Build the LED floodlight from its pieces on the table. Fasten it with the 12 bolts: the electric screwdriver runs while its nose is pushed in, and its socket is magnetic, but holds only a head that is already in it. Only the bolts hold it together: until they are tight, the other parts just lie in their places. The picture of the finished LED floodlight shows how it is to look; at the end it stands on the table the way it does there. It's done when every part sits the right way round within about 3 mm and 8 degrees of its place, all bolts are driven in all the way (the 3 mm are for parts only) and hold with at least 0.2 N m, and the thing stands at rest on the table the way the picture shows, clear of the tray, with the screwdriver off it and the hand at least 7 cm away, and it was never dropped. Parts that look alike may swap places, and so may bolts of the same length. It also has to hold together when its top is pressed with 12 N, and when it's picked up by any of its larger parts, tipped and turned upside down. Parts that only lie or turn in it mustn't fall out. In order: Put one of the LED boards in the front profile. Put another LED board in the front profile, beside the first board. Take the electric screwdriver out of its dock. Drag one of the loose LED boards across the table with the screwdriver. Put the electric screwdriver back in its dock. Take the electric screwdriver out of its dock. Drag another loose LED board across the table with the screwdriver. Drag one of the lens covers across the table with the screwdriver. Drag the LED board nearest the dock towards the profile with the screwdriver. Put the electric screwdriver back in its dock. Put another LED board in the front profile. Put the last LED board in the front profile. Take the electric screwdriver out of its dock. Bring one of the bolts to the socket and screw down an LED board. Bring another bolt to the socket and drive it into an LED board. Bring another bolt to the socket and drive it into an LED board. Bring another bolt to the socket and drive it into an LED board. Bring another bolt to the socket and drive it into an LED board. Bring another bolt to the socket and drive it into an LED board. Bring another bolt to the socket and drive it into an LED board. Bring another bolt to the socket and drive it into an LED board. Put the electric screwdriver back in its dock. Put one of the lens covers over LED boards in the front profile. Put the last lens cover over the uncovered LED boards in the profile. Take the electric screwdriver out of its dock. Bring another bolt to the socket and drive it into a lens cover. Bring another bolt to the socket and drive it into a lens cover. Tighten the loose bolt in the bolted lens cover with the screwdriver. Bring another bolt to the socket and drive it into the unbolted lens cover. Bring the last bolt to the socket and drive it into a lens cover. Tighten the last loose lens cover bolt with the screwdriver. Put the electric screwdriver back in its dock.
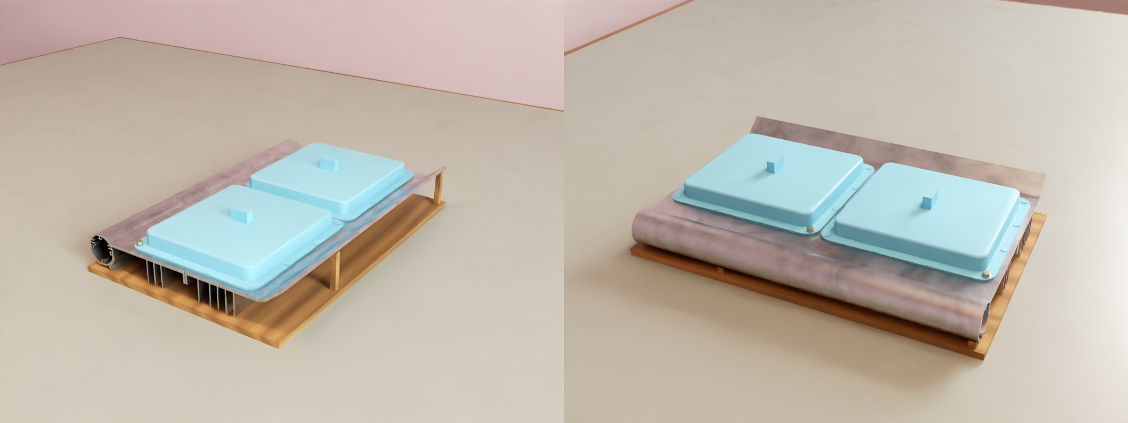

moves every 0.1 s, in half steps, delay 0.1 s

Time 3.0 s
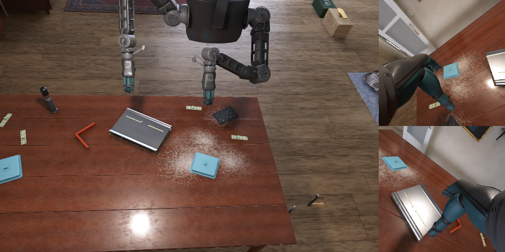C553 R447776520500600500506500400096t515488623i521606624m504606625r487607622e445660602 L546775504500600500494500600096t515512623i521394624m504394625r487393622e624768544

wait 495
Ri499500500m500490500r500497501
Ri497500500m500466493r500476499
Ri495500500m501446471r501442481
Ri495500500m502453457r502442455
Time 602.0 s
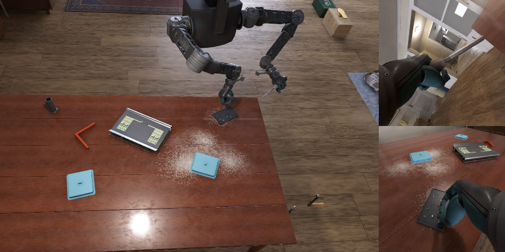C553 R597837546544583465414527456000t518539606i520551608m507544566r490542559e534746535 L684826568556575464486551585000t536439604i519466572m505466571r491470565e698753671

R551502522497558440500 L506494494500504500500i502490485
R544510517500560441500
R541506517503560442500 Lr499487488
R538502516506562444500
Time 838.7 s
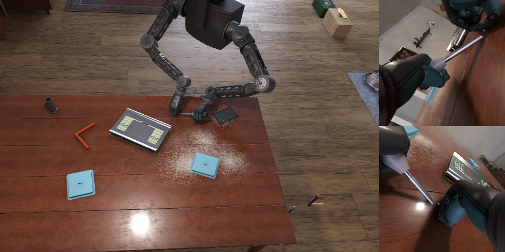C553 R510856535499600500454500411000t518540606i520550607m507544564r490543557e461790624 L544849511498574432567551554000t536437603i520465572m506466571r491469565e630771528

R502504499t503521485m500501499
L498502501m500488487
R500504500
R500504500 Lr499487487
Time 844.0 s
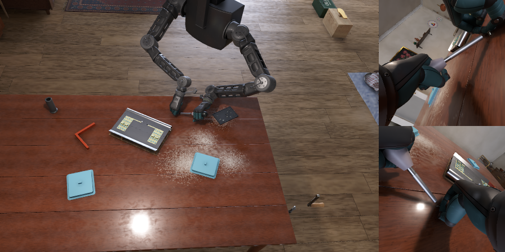C553 R511856535499600500454499411000t517541606i519550607m507545563r489543556e461790624 L544846510499573432568551554000t536437603i520465572m505466571r491469565e631770528

L509494495
hold
L500498500
Lr500488486
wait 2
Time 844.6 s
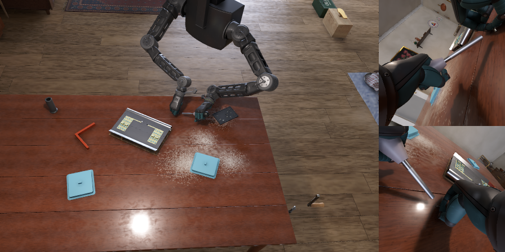C553 R511856535499600500454499411000t517541606i519550607m507545563r489543556e461790624 L546845509499573432567551554000t536437603i520465572m505466571r491469565e634768529

Lr499488486
Li501490486
hold
hold
hold
hold
Li502490486
Lr498488486
hold
hold
hold
hold
hold
hold
hold
Lm500488487
hold
hold
Lr499488487
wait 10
R498504501 L498502501
R493504504 L495508498500504500500
R489504506 L494514497500506500500
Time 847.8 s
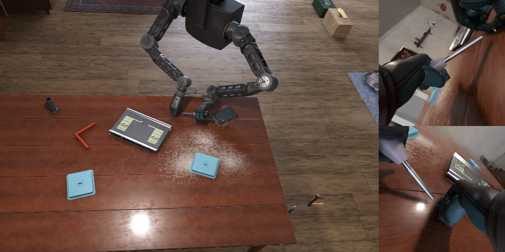C553 R510856535499600500454499411000t517541606i519550607m507545563r489543556e461790624 L546845509499573432568551553000t536437603i519465572m505466571r491469565e634768529

L494518497500506500500
L493516499503506501500
hold
Lr500488486
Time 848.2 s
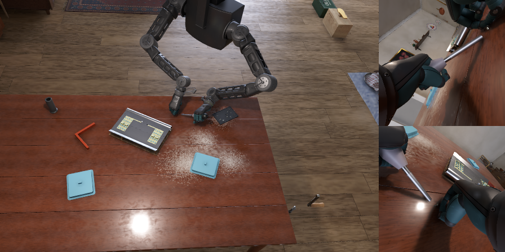C553 R510856535499600500454499411000t517541606i519550607m507545563r489543556e460790624 L544849508496573432570551550000t536437603i519465572m505466571r491469565e633770529

R497504504 L500500500
hold
hold
hold
Lr499488486
hold
hold
hold
hold
Lr498488487
hold
hold
hold
hold
hold
hold
Lr499488486
hold
hold
hold
hold
Li502490486
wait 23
R496500502 L507494496
R491490505e488490499 L518482488
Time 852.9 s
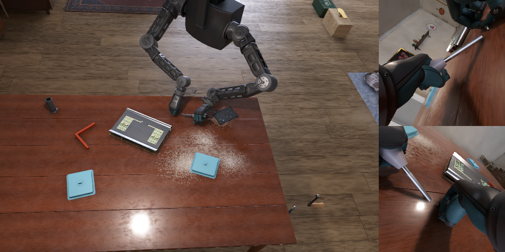C553 R509856535499600500454499411000t517541606i519550607m507545563r489543556e460790625 L544849508495574432570551551000t536437603i520465572m505466571r491469565e633769529

R491486505 L528474480
R496490502 L532472478500502500500
L527478483
L514488492500500500500
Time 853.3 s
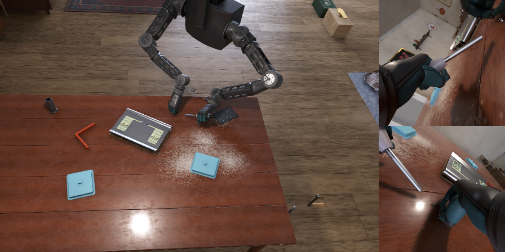C553 R508854536499600500454500411000t517541606i519550607m507545563r489543556e458789625 L551844504495573432570551550000t536437603i520465572m505466571r491469565e641764532

L502496499
hold
hold
hold
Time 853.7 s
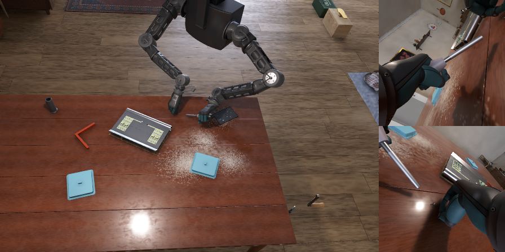C553 R508854536499600500454500411000t517541606i519550607m507545563r489543556e458789625 L551843504495573432570551550000t536437603i520465572m505466571r491469565e642763532

hold
Ri504482486m500500499r500500499
R502488499501498497500t503517488i504485488r500501499
R502472499501494493500t503520486i504483486
R500470496496482480500t503516489i503486489m500499501r500500501
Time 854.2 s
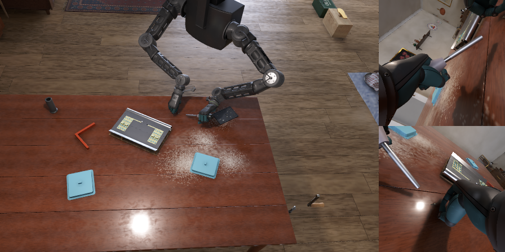C553 R509852536501600500455501411000t517541606i519550607m507545562r489544555e457788625 L551843504495573432570551550000t536437603i520465572m505466571r491469565e642764532

R500480496489466463500t501506495i501497496m500498504r501497505
R498496496486466462500t500496500i499507500m499499508r501498507
R496510497488478474500t500493501i498510501m499501508r500498509
R498514496491490487500r500499506e487502518
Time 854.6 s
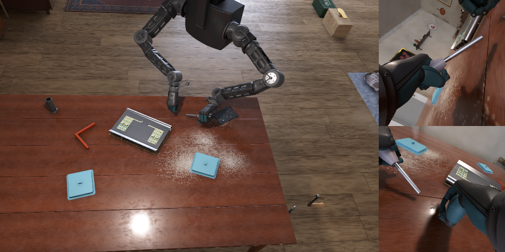C553 R509849535523597496475502403000t517539605i519554607m506544568r490541561e449788634 L551843504495573432570551550000t536437603i520465572m505466571r491469565e642764532

Rm500500502
Ri500501500m500500502
hold
Rm500500502
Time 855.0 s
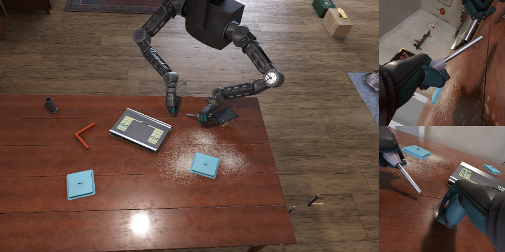C553 R509850535527596493477500403003t517534607i518560608m506544572r490540566e448788635 L551843504495573432570551550000t536437603i520465572m505466571r491469565e642763532

Rm500499501
Rm500499501
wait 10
Lr500488486
hold
hold
Lr499488486
hold
hold
hold
hold
hold
hold
Lr498488486
hold
hold
hold
hold
hold
hold
Lm500488486
hold
hold
R506502499
R519510497
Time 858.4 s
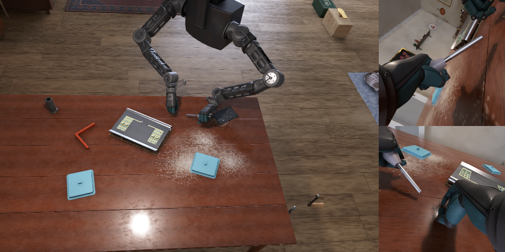C553 R509850535527596493477500403003t517534607i518560608m506544574r490540566e448788635 L551843504495573432570551550000t536437603i520465572m506466571r491469565e642763532

R527516495
R523518497
R513518500500498500500
R503518501
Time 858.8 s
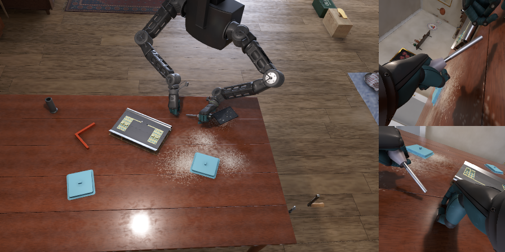C553 R514854534527596494477500403003t517534607i518560608m506544574r490540566e452791633 L551843503495573432570551550000t536437603i520465572m506466571r491469565e642764532

R501516502 Lr499488486
hold
hold
R500504500
Lm500488487
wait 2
Rt500504501i500495501
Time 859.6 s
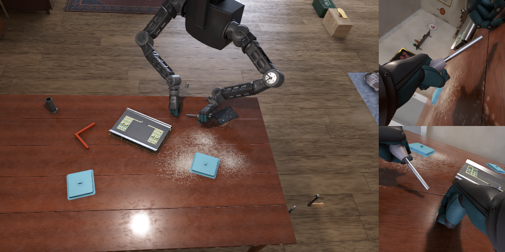C553 R514856535527596494478500402003t517534606i518560608m506544574r490540566e452792633 L551843504495573432570551550000t536437603i520465572m506466571r491470565e642763532

Ri500495500
Ri501495500
Rt500502500i501495500
Ri500499500
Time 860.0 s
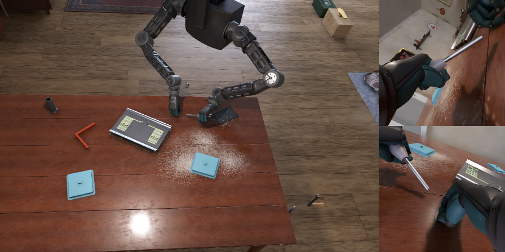C553 R514856535527596494478500402000t518538606i519555608m506543574r490540566e452792633 L551843504495573432570551550000t536437603i520465572m506466571r491470565e642764532

Rt500498499i500499499
Rt500500498i500498498m500500497r500500497
Rt500500499
Rt500502500i500497500m500500497r500500497
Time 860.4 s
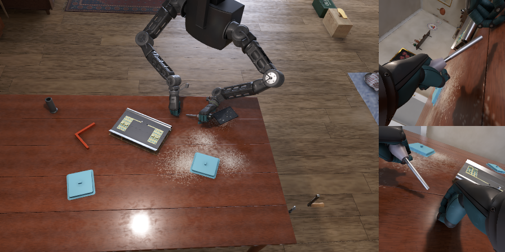C553 R514856534527596494478500402000t518537605i519553607m506544572r490540564e452792633 L551843503495573432570551550000t536437603i520465572m506466571r491470565e642764532

R500498500i500499500m500500497r500500497 Lr499488487
R498492501m500500497
R499484498t500502500i500499500m500500497r500501498
R499478498i500498499r500501498
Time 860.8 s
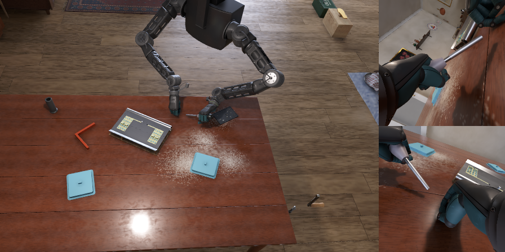C553 R514855535527596494478500402000t518538605i519552607m506544569r490540561e452792633 L551843504495573432570551550000t536437603i520465572m506466571r491469565e642764532

R502478499m500500498
R500484500i500497499
R499490498
Rt500502499
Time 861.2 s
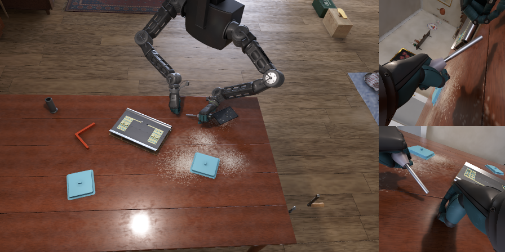C553 R514851535527596494478500402000t518539606i519552607m506544566r490541559e451790633 L551843504495573432570551550000t536437603i520465572m506466571r491469565e642763532

hold
Rt500503499
hold
R500500500
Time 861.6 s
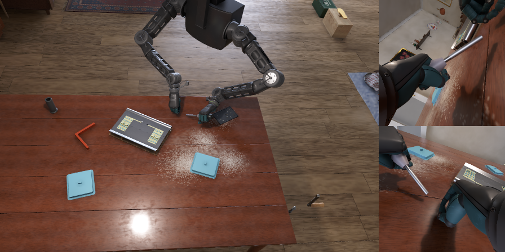C553 R514851535527596494478500402000t518539606i519552608m506544566r490541559e451790633 L551843504495573432570551550000t536437603i520465572m506466571r491469565e642763532

Ri501497498
hold
hold
hold
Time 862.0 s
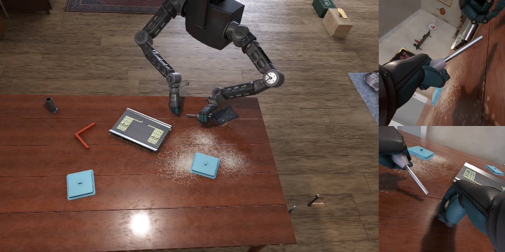C553 R514851535527596494478500402000t518539606i520552608m506544566r490541559e451790633 L551843504495573432570551550000t536437603i520465572m506466571r491469565e642763532

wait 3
Li501490485
hold
R499498498500504500500
R500490496502514499500
R502490492502524499500
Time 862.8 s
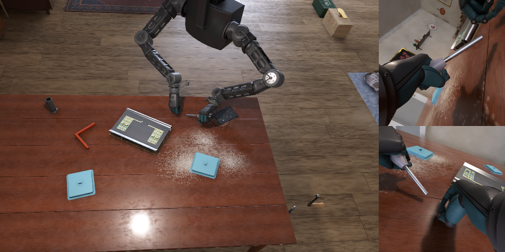C553 R514850534527596493475500403000t518539606i520552608m506544566r490541559e451790633 L551843504495573432570551550000t536437603i519465572m506466571r491469565e642763532

R504508491500534500500e525518491
R502528492498534501500
R500530496498520501500 Li502490486
R499524498t500501499i500498499 L500492500
